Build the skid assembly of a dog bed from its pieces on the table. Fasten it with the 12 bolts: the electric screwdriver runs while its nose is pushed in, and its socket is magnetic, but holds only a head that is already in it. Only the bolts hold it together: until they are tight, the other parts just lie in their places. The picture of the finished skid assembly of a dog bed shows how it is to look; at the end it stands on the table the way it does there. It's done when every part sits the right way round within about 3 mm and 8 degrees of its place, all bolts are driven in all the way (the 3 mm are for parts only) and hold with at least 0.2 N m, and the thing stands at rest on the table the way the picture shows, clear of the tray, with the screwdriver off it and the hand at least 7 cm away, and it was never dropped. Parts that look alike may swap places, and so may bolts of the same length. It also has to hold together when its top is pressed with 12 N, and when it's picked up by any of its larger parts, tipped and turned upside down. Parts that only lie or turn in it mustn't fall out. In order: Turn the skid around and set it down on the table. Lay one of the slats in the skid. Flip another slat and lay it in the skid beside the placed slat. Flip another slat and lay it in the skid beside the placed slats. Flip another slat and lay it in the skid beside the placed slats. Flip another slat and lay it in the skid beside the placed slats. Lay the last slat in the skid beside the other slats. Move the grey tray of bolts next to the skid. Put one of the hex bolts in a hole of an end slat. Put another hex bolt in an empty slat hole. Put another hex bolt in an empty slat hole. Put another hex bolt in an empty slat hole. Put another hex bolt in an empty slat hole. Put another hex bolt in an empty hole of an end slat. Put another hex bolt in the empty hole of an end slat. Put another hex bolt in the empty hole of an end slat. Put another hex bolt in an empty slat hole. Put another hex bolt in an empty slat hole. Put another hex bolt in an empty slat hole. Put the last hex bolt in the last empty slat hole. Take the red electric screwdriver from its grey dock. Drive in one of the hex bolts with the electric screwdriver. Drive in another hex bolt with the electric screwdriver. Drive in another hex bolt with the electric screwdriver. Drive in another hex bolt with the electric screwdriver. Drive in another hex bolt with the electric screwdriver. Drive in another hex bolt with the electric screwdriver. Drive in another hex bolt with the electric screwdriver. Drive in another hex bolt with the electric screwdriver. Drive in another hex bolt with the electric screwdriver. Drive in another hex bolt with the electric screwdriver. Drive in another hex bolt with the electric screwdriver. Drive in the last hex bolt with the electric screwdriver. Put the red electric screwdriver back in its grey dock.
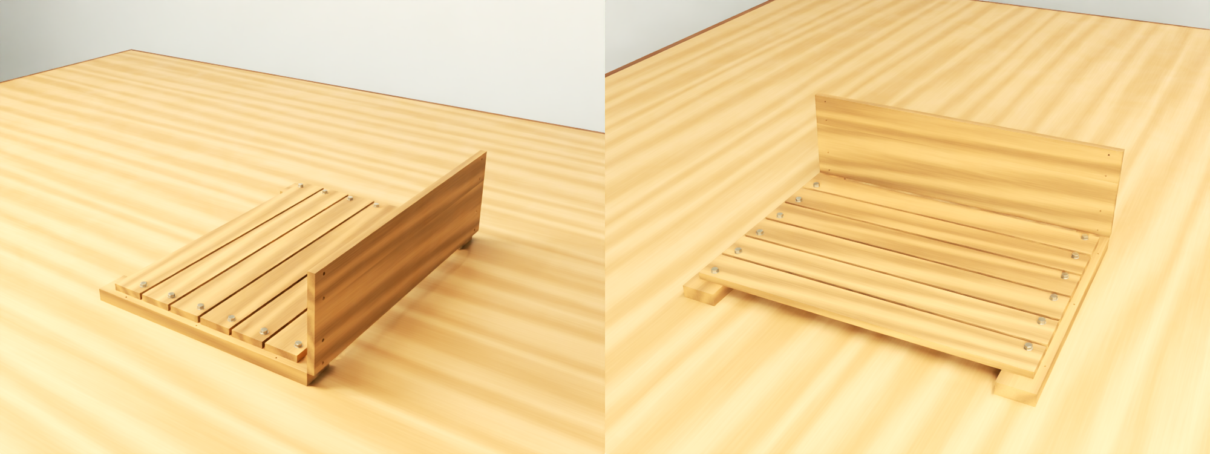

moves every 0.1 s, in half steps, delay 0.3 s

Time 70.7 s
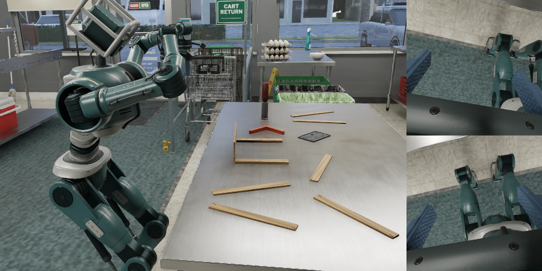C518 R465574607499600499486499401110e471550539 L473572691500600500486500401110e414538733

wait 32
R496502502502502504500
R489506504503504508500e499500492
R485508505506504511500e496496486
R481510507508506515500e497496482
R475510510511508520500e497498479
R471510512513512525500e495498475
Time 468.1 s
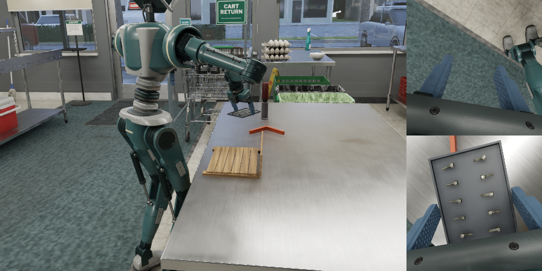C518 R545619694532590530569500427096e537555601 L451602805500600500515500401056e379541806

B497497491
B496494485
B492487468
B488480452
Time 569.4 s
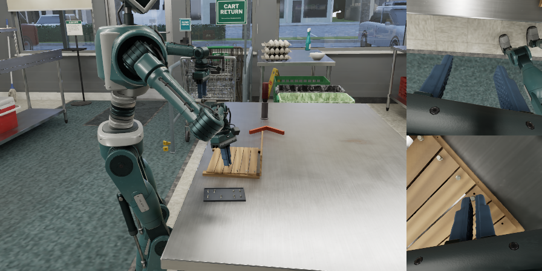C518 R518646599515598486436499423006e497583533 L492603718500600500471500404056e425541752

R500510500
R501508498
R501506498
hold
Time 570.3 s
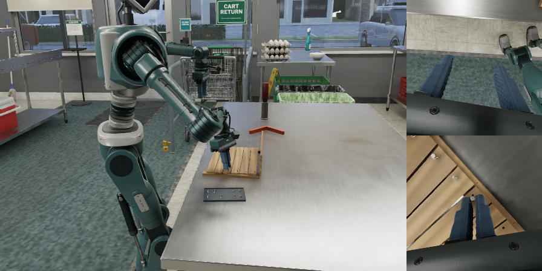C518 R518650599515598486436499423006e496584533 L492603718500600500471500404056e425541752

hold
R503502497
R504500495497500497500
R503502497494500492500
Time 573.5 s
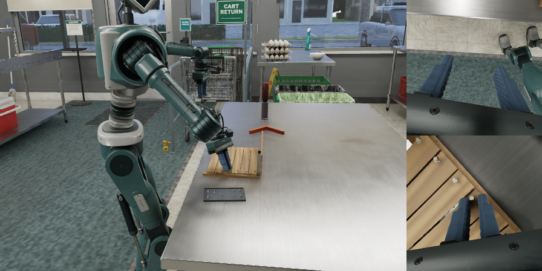C518 R518651598529592475436499423013e497586538 L492603718500600500471500404056e425541752

R500474484514514515500
R502486473519518521505
R503494469521520521500
R502496470521522521500
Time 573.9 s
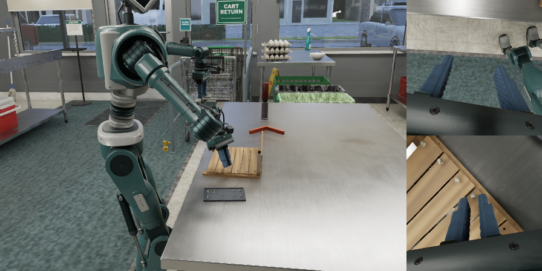C518 R518645598524594478433500426013e497584534 L492603718500600500471500404056e425541752

R502496470523522520497
R503496469524520518500
R503498466524520518500
R503500466525520517500
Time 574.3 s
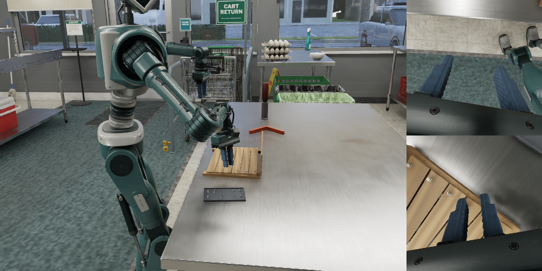C518 R519644591506599491422499437018e493580523 L492603718500600500471500404056e425541752

R503498466527520515500
R502496464527520515503
R502498464527520515500
R500498466526520512500
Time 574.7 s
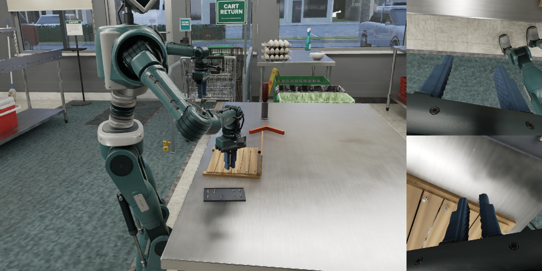C518 R519643584493599511413499450015e486575511 L492603718500600500471500404056e425541752

R502498464528520511500
R503498466529520509500
R504498464529520509500
R504498464529520509505
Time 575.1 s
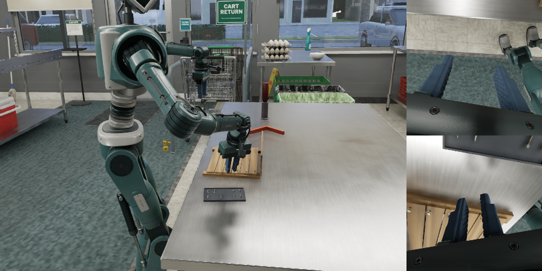C518 R519642576486594533407499464018e479569502 L492603718500600500471500404056e425541752

R503498463529520506500
R502498464530520505500
R502500464530522505500e477482483
R500506466530522505500
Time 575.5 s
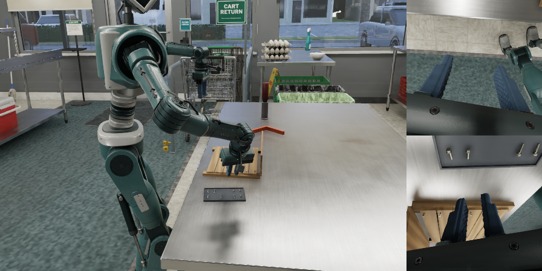C518 R520642568487583555402499479023e472563496 L492603718500600500471500404056e425541752

R500512469530520502500
R500524476526516501503
R499538489516510500500
R501538498507506501496
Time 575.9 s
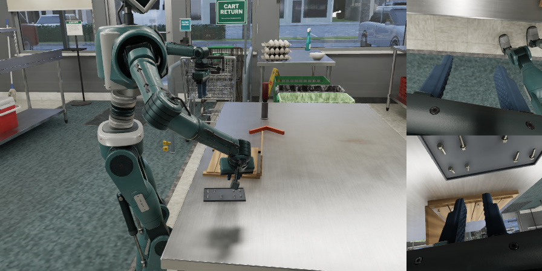C518 R521643559495568573400499495023e467562494 L492603718500600500471500404056e425541752

R502520501
hold
hold
hold
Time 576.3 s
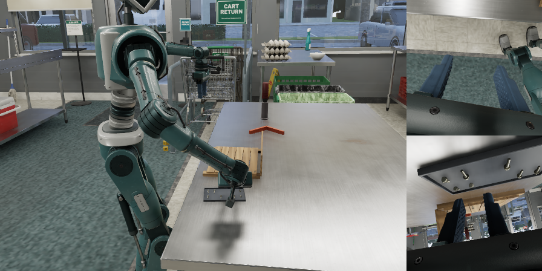C518 R521650557501560580400499502022e465569496 L492603718500600500471500404056e425541752

hold
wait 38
R500502500500500500494
R501506508
R501508520501498498496
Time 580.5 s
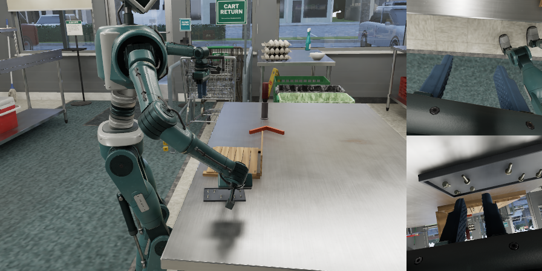C518 R521650557501560580400499502022e465569496 L492603718500600500471500404056e425541752

R500510521
R500514518
R499514510
R502510501
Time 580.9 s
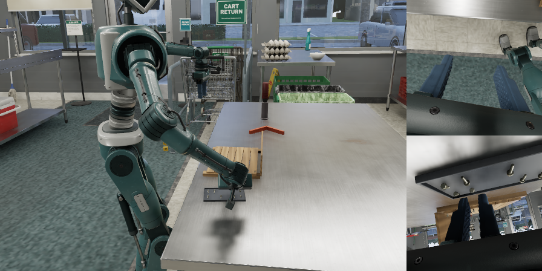C518 R521651560500559580400499501013e465571498 L492603718500600500471500404056e425541752

R501506498
R500504500
hold
R500502500
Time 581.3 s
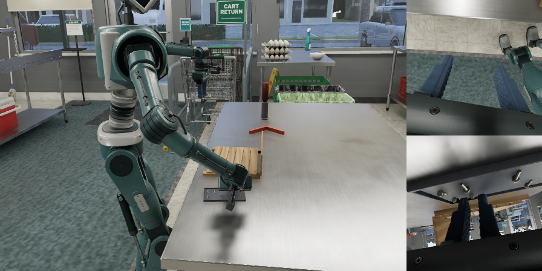C518 R521654562500559580400499501013e466573499 L492603718500600500471500404056e425541752

hold
hold
hold
hold
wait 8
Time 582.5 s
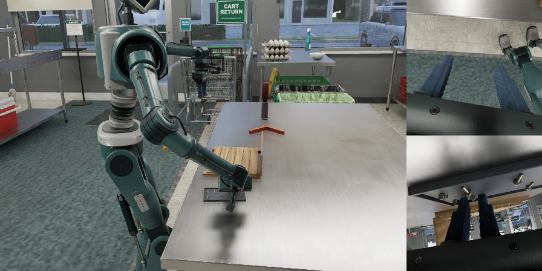C518 R521654562501559581400499501013e466573499 L492603718500600500471500404056e425541752

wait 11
R498500499
R498500496
R498500496
hold
hold
R500500500500500500487
hold
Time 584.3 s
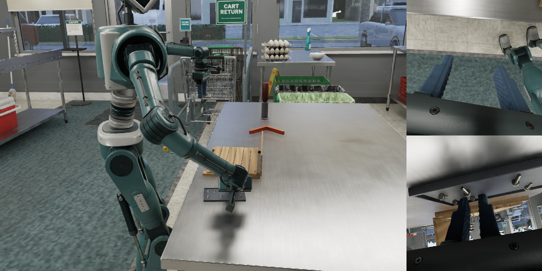C518 R521654561501559580400499501013e465573499 L492603718500600500471500404056e425541752

hold
hold
R500498500
R500484503496496502500
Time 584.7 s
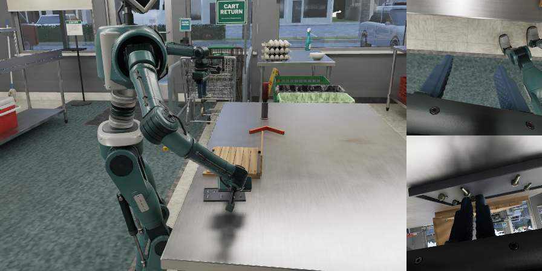C518 R521654561501559580400499501006e465573499 L492603718500600500471500404056e425541752

R500466506492494501500
R498464514484488500500
R495472525479480500500
R494482529474478499500
R492488530473478498500
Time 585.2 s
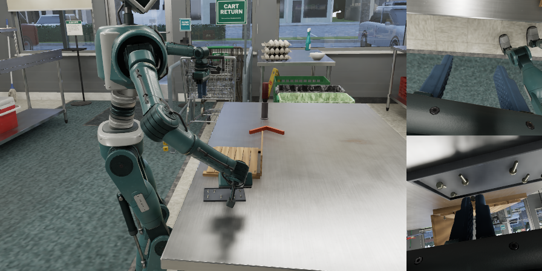C518 R521649562498563577400499498006e467568496 L492603718500600500471500404056e425541752

R490490531474478496500
R491492532474478496500
R491494532474478496500
R491496532474478493500
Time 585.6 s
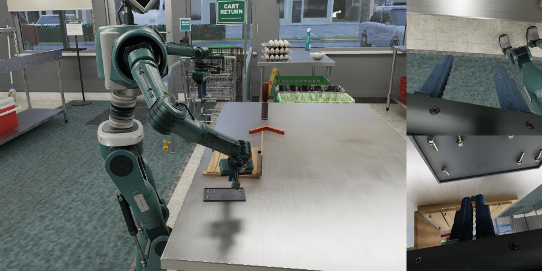C518 R519646569487577562402498481006e473565498 L492603718500600500471500404056e425541752

R493496533474478493500
R491494535475478492500
R491494535474478491500
R493496533475478489500
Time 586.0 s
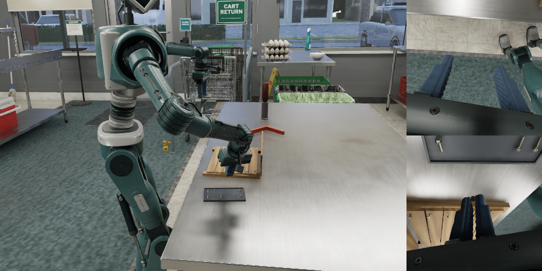C518 R517644576481588543406497465006e480569503 L492603718500600500471500404056e425541752

R493498533475478489500
R491498535476478488500
R491496535478478486500e536516544
R491496532478478486500
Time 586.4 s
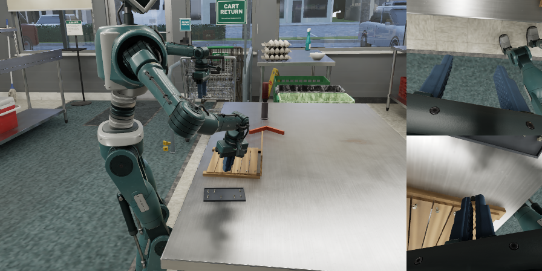C518 R515643583482596522413495451006e487574511 L492603718500600500471500404056e425541752

R490496533478478486500
R488498535477480483500
R488500535479480482500
R490504533480478483500
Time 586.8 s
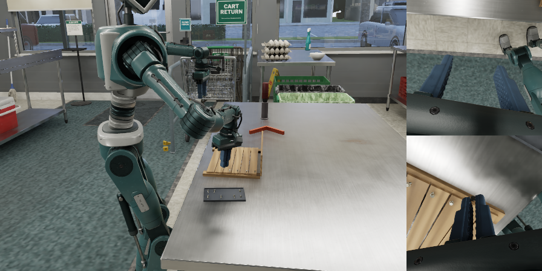C518 R513642591491600502422494438006e494578521 L492603718500600500471500404056e425541752

R492512528483482486500
R493518520488486487500
R495514509494490492500
R499506502497496497500
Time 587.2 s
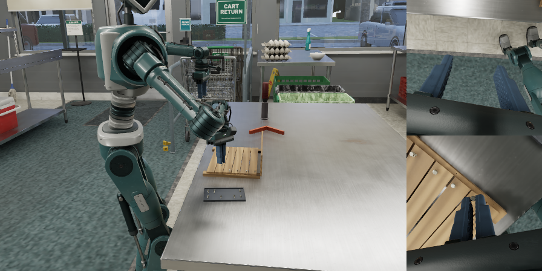C518 R511643598505599485432493427006e498582533 L492603718500600500471500404056e425541752

hold
R500500500
hold
hold
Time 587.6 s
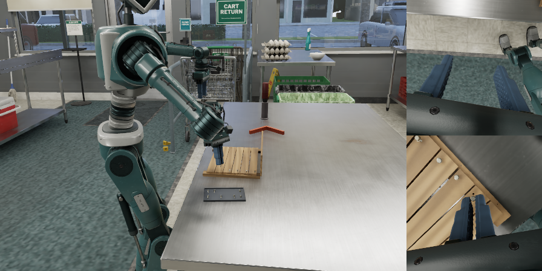C518 R510645600511598481436492424006e499583536 L492603718500600500471500404056e425541752

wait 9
R500504500501500498500
R497514500503500497500
R497522500505500497500
R500518500
R500510500
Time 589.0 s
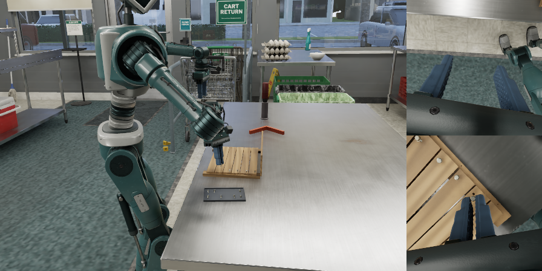C518 R510646600511598482436493424006e498584535 L492603718500600500471500404056e425541752

R500506500
hold
hold
R501502498
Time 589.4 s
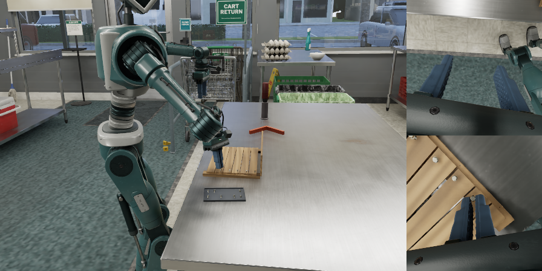C518 R510649600512598484436495424006e497585535 L492603718500600500471500404056e425541752

R503502497
hold
R504504498
R505504497
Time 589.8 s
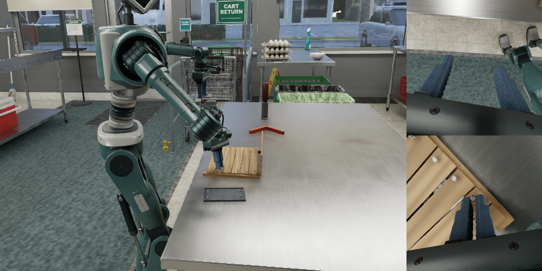C518 R510649600512598484436496424006e497584534 L492603718500600500471500404056e425541752

R504502495
R503502497498500499500
R501502498494500492500
R500502500490500487500
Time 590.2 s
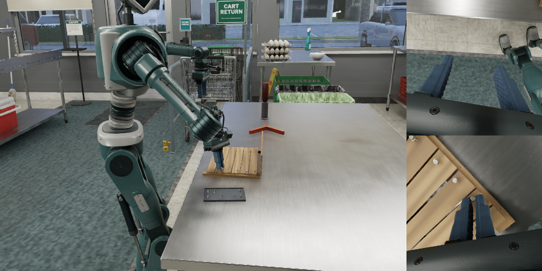C518 R511650599512598484436495424006e497584534 L492603718500600500471500404056e425541752

R500502500489500485500
R499502502488500487500
R499504502489500488500e506504524
R500504500492500491500
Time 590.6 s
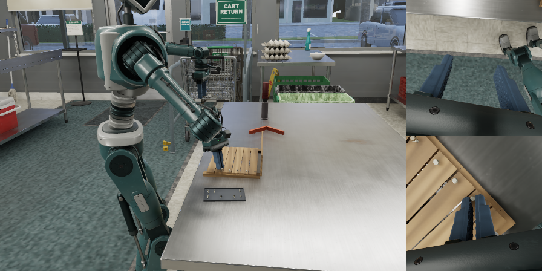C518 R511650599519596479436496424006e497586537 L492603718500600500471500404056e425541752

R500502500497500495500
R500500500
hold
hold
